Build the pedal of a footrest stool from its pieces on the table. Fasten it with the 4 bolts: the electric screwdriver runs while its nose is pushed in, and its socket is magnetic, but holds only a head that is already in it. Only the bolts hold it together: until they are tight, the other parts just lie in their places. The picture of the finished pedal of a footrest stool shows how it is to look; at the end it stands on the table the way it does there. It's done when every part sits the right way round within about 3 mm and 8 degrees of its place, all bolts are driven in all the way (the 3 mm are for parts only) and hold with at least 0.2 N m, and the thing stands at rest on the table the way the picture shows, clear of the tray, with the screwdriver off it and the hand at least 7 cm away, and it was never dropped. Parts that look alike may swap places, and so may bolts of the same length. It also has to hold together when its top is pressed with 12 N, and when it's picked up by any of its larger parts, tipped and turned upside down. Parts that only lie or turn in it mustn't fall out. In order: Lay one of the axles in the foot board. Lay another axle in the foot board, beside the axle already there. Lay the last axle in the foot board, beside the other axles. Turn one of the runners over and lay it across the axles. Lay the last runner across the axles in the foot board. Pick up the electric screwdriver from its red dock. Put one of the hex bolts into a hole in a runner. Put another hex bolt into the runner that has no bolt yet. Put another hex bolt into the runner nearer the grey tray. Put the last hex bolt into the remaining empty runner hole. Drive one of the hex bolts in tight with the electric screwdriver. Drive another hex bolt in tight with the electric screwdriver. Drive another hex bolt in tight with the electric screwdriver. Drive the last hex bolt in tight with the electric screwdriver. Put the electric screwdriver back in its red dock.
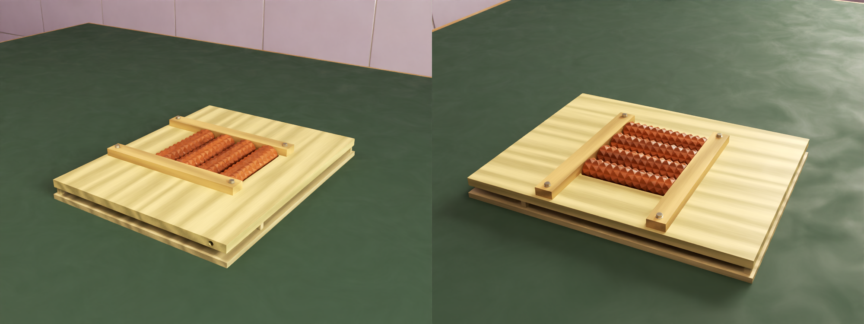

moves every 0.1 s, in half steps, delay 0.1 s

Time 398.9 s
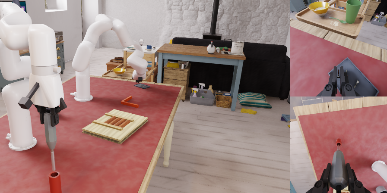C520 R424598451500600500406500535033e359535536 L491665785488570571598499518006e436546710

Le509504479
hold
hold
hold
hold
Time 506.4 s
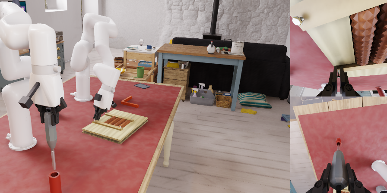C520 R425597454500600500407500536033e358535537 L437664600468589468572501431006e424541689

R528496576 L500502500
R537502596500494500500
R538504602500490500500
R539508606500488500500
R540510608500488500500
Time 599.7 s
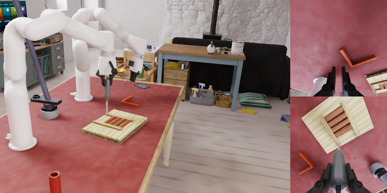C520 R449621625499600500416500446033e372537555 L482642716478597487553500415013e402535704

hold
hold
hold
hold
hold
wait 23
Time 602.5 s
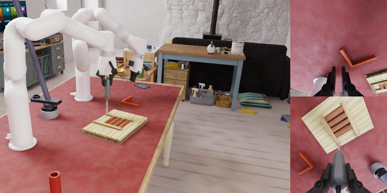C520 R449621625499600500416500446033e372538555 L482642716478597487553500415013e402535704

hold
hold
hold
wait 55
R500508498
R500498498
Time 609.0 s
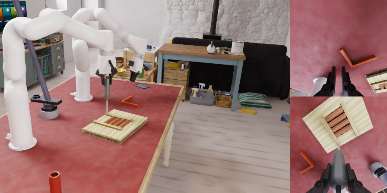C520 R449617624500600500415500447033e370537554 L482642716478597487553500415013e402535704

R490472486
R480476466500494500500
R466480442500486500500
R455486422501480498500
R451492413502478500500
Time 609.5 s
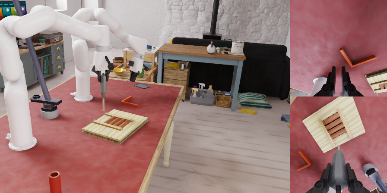C520 R442612613501600500421501439033e358535548 L482642716478597487553500415013e402535704

R454500416500480500500
R462508435500484500500
R473514457
R487514478
R496512491498498500500
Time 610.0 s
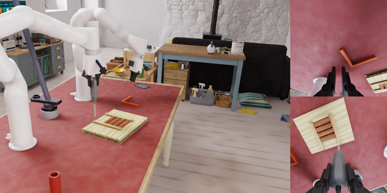C520 R434615599501600501428502431033e344536541 L482642716478597487553500415013e402535704

R500506498
R500500500500500500500
hold
hold
Re489502521
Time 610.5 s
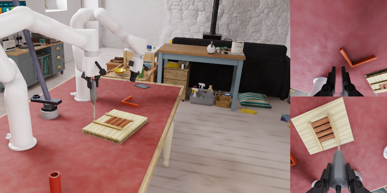C520 R433616598501600501428502431033e344536541 L482642716478597487553500415013e402535704

hold
hold
hold
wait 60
R501498498
R503500495
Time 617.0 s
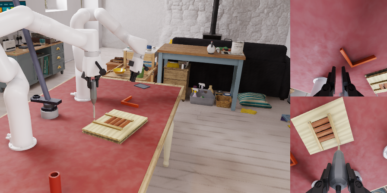C520 R434616598501600501428502430033e343536544 L482642716478597487553500415013e402535704

R503504495
R501506496
R501504496
R501502498
R502502500
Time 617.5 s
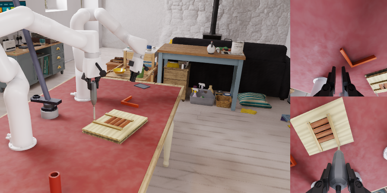C520 R434617597501600501428501430033e343536544 L482642716478597487553500415013e402535704

R500504500
R500502500
R500502500
R500502500
R500502500
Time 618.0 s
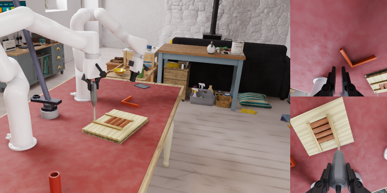C520 R434618597501600501428501431033e343536544 L482642716478597487553500415013e402535704

R500502500
hold
R500504500
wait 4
Re492502510
hold
hold
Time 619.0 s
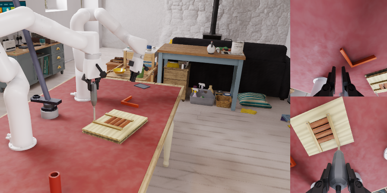C520 R434619597501600501428501431033e343536545 L482642716478597487553500415013e402535704

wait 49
R500504500
R500506500
R500508500
hold
R500508500
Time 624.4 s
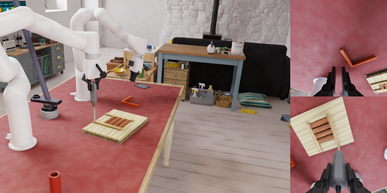C520 R434619597501600501428501431033e343536545 L482642716478597487553500415013e402535704

R500508500502500500500
hold
R498508499
hold
R498508500
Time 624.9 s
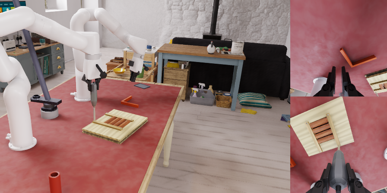C520 R434619597501600501428501431033e343536545 L482642716478597487553500415013e402535704

R500510500
hold
hold
hold
R498508500
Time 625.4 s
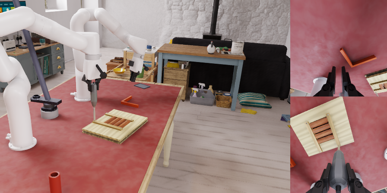C520 R434619597500600501428501431033e343536545 L482642716478597487553500415013e402535704

hold
R498510500
hold
hold
hold
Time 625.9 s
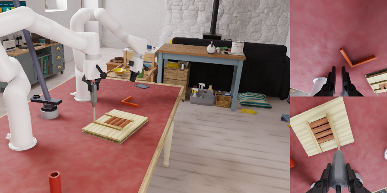C520 R434620597501600501428501431033e343536545 L482642716478597487553500415013e402535704

hold
hold
R498510500
hold
hold
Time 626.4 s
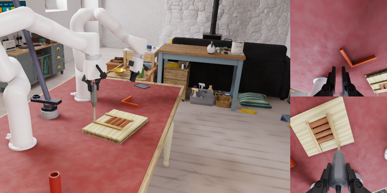C520 R434620597501600501428501431033e343536545 L482642716478597487553500415013e402535704

hold
hold
hold
R498510499
hold
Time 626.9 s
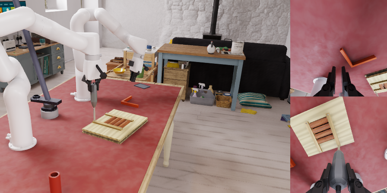C520 R434620597501600501428501431033e343536545 L482642716478597487553500415013e402535704

hold
hold
hold
hold
R498510500
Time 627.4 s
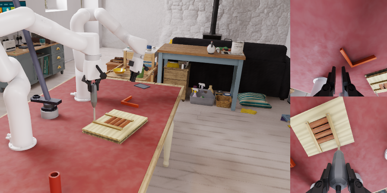C520 R434620597501600501428501431033e343536545 L482642716478597487553500415013e402535704

hold
hold
hold
hold
hold
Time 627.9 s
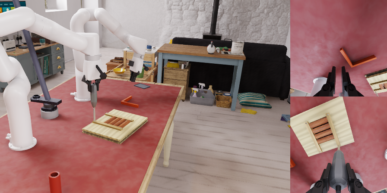C520 R434620597501600501428501431033e343536545 L482642716478597487553500415013e402535704

R500510500
hold
hold
hold
hold
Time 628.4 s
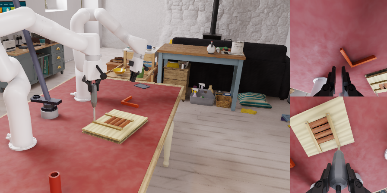C520 R434620597500600501428501431033e343536546 L482642716478597487553500415013e402535704

hold
hold
R498510499
hold
hold
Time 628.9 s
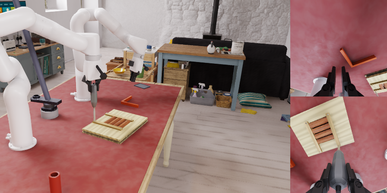C520 R434621597501600501428501431033e343536545 L482642716478597487553500415013e402535704

hold
hold
hold
R498510500
hold
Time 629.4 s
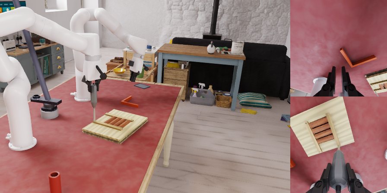C520 R434621597501600501428501431033e343536545 L482642716478597487553500415013e402535704

hold
hold
hold
hold
hold
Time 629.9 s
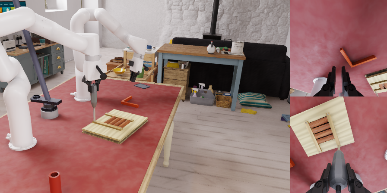C520 R434621597501600501428501430033e343536545 L482642716478597487553500415013e402535704

R498510500
hold
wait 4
Re485504522
hold
R498510500
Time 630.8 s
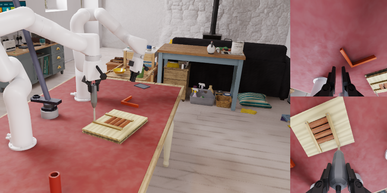C520 R434621597500600501428501431033e342537548 L482642716478597487553500415013e402535704

hold
hold
hold
hold
hold
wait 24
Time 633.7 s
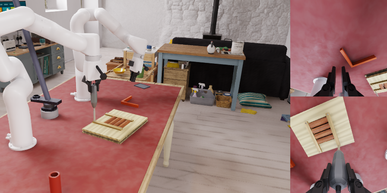C520 R434621597500600501428501431033e342537548 L482642716478597487553500415013e402535704

hold
hold
hold
hold
hold
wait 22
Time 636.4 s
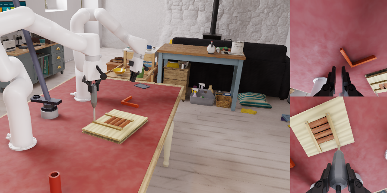C520 R434621597500600501428501431033e342537548 L482642716478597487553500415013e402535704

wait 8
R498508500
R498498500
R498490500
R498488500
R498484500
R500474502
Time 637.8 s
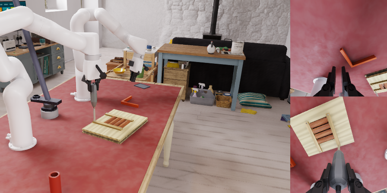C520 R434620597501600501428502431033e340537548 L482642716478597487553500415013e402535704

R502466501
R501462498
R502454491
R505434476
R510426455
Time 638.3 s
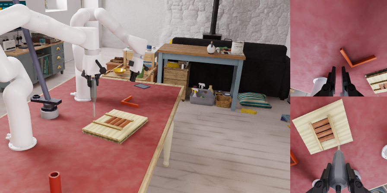C520 R434610596501600501428502431033e338537548 L482642716478597487553500415013e402535704

R516432428
R517452408
R518470393
R518482387
R517492389
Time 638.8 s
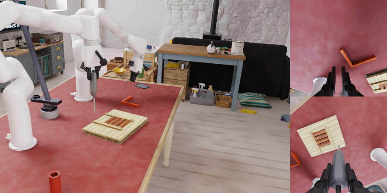C520 R438597574501600502428502431033e334538547 L482642716478597487553500415013e402535704

R514494386
R510492385
R504494388
R502494388
R500492385
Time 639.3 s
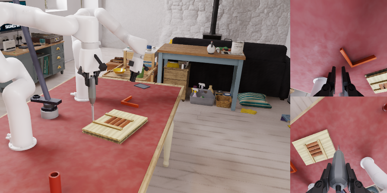C520 R441596545501600502428502430033e334538546 L482642716478597487553500415013e402535704

R497494382
R495492384
R492494389
R488494390
R485492386
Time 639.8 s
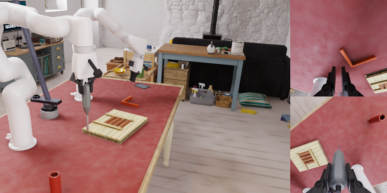C520 R439595515501600501428502430033e338537545 L482642716478597487553500415013e402535704

R485492384500500500500
R482494387
R478494388
R474492389
R470494392
